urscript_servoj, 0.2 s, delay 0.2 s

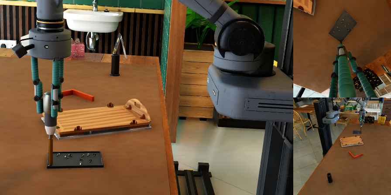R joints -67 70 46 75 -21 70 67, 569 115 163, 0 -2 -100, -100 -3 0, 37. Torso joints 753. Base. Camera 337 1227 528, -1 -96 -28, -100 -1 6
servoj([-1.1721, 1.2245, 0.7967, 1.3066, -0.3605, 1.2189, 1.1670])
rq_move(182)
set_torso([0.753])
set_base([0.000, 0.000, 0.0000])

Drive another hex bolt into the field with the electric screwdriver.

servoj([-1.1892, 1.2657, 0.7586, 1.3407, -0.3302, 1.2012, 1.1347])
rq_move(216)
set_base([0.000, 0.000, -0.0002])
